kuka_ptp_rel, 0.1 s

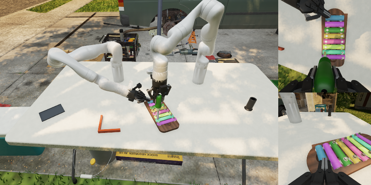R joints -41 81 -52 128 -43 9 153, 352 -73 44, -7 89 -46, 100 8 0, 0. L joints 22 43 -28 69 19 72 -73, 518 -1 193, 0 0 -100, -41 91 0, 36. Camera 1208 -29 790, -78 -9 -62, -9 100 -3

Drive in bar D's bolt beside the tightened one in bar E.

L: PTP_REL {A1 0.03, A2 0.03, A3 0.03, A4 0.13, A5 0.01, A6 -0.16, A7 -0.06}
L: GRIP(26.1)
